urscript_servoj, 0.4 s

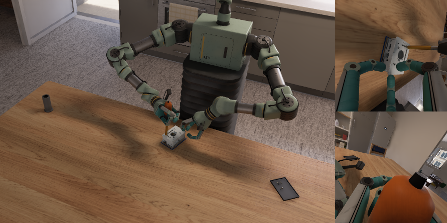R joints 68 50 -103 116 101 34 45, 528 -53 197, 61 79 2, 79 -61 -11, 0, tips 0 0 136, -14 -15 81, 1 -1 86. L joints 71 34 -98 120 -144 50 28, 431 -26 66, 22 -63 -75, 47 -60 65, 26, tips 0 21 132, 18 -11 132, -18 -11 132. Torso joints 338. Base. Camera 1637 313 1158, -74 -27 -61, -37 93 4
servoj([1.1926, 0.8700, -1.8021, 2.0246, 1.7566, 0.5870, 0.7785]) # right
rq_move(255) # right
set_thumb([0.000, 0.000, 0.136]) # right
set_index([-0.014, -0.015, 0.081]) # right
set_middle([0.001, -0.001, 0.086]) # right
servoj([1.2387, 0.5938, -1.7113, 2.0918, -2.5127, 0.8705, 0.4814]) # left
rq_move(209) # left
set_thumb([0.000, 0.021, 0.132]) # left
set_index([0.018, -0.011, 0.132]) # left
set_middle([-0.018, -0.011, 0.132]) # left
set_torso([0.338])
set_base([0.000, 0.000, 0.0000])

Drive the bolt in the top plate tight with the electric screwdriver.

servoj([1.2032, 0.8498, -1.8095, 2.0231, 1.8005, 0.5939, 0.7404]) # right
rq_move(253) # right
set_index([0.018, 0.001, 0.019]) # right
set_middle([-0.013, 0.014, 0.021]) # right
servoj([1.2385, 0.5938, -1.7112, 2.0923, -2.5138, 0.8712, 0.4820]) # left
